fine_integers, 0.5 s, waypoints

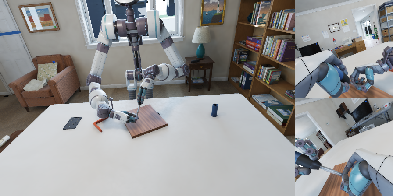R 582 31 65, -46 80 -40, 87 49 -2, 0, tips 24 50 133, 28 66 135, 9 55 84. L 541 67 180, 34 -31 -89, -93 4 -37, 21, tips 21 -36 153, 34 -79 154, 9 -77 154. Base. Camera 1546 199 760, -87 -7 -49, -4 100 -9
58205,3105,6508,-10381,-17546,-6589,0,2365,5018,13269,2764,6606,13534,894,5492,8398,54103,6726,17971,-20237,22259,-7232,2110,2125,-3618,15274,3409,-7868,15409,856,-7668,15389,0,0,0

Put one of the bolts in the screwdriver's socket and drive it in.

58013,3300,6715,-10364,-17545,-6595,0,2657,5442,13054,2775,6354,13513,894,5492,8298,54092,6723,17952,-20242,22260,-7223,660,2400,-6734,14179,3077,-5946,14712,791,-6393,14874,-6,4,0
